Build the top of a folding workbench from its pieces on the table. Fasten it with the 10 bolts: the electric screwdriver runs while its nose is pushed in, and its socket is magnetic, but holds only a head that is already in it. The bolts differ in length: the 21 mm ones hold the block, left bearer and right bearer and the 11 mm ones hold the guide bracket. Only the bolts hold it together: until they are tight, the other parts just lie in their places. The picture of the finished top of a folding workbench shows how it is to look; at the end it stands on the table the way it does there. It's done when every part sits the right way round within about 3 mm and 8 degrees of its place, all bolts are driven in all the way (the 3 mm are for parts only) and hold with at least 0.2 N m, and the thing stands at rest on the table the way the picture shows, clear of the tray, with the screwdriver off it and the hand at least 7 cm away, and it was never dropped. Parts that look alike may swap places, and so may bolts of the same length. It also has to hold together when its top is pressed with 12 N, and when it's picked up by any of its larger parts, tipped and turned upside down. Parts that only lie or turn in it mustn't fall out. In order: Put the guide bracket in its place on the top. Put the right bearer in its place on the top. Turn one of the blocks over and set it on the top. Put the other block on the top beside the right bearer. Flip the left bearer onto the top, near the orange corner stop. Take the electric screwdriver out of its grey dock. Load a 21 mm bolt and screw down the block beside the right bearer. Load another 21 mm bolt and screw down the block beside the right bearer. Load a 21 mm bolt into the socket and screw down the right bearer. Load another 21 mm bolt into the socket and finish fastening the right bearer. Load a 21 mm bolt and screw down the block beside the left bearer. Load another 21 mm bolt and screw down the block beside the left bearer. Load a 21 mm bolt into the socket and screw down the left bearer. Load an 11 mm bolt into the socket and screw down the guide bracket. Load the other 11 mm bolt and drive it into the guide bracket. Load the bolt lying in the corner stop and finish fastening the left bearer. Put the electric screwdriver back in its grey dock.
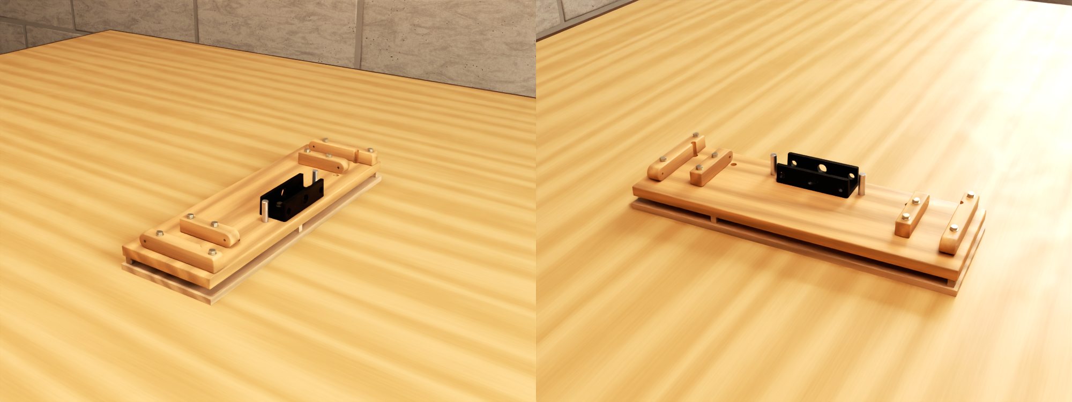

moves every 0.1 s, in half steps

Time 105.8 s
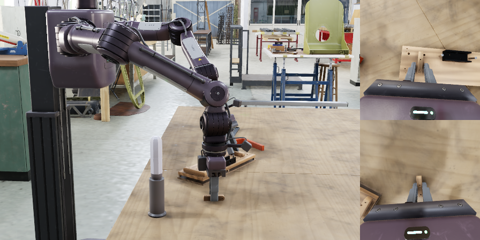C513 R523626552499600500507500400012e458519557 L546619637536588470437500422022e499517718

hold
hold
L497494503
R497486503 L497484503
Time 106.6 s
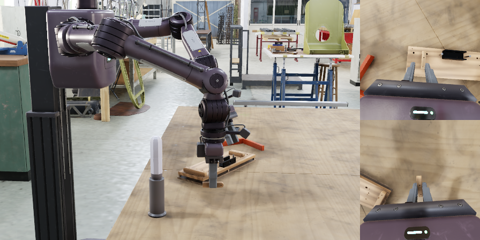C513 R522617558500600500498500400012e455515555 L546610643536588470437500422026e499511724

R488462580500540500500 L488478586501496504506e498470566
R486474588499546502500 L487490596500494506500
R483482589501548503500 L488500599501494509500
R482490591501548503500 L488504601501492511500
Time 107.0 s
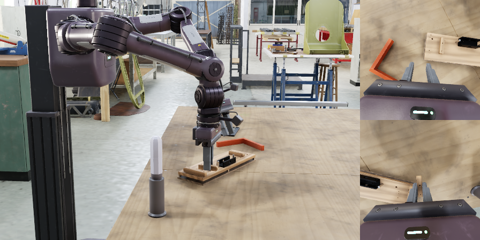C513 R520612577499600500463500407012e455514555 L544609665533590473441497419032e498506741

R483492589501546503500 L486502600503490511500e482510580
R485500583500540500500 L487504603503488511500
R485510575500530500500 L490504606503488511500
R490520553502518501500 L491500604503488509500e471508568
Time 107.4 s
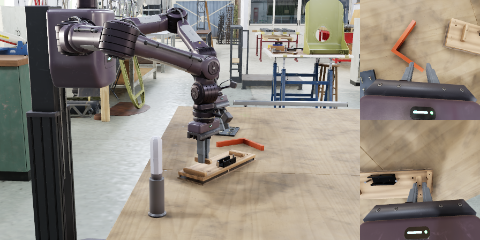C513 R517612593499600500441500419012e458516557 L542610685528593476448494415032e493506759

R495526530502508501500e522508517 L489498603503488509500
R498524514500504500500 L490502600503488511500e468506555
R498518506e512506510 L491504596505488512500
R497512501 L488508599505488512500e469508545
